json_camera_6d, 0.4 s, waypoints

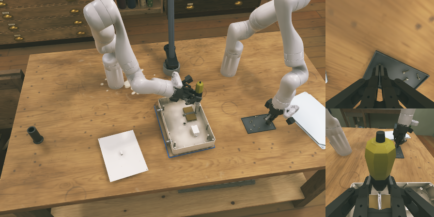R 157 -62 1277, 84 16 52, 23 76 -60, 33. L 532 63 1346, -2 59 80, -80 47 -37, 2. Camera 1131, 0 -61 -79
{"right": {"position": [0.157, -0.062, 1.277], "rotation": [0.491, -0.627, -0.604, 0.230, 0.763, -0.605], "gripper": 0.033}, "left": {"position": [0.532, 0.063, 1.346], "rotation": [0.601, 0.649, -0.466, -0.799, 0.475, -0.369], "gripper": 0.002}}

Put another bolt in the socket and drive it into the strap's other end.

{"right": {"position": [0.157, -0.059, 1.280], "rotation": [0.498, -0.626, -0.601, 0.228, 0.763, -0.605], "gripper": 0.024}, "left": {"position": [0.532, 0.059, 1.342], "rotation": [0.586, 0.664, -0.464, -0.809, 0.455, -0.372], "gripper": 0.000}}
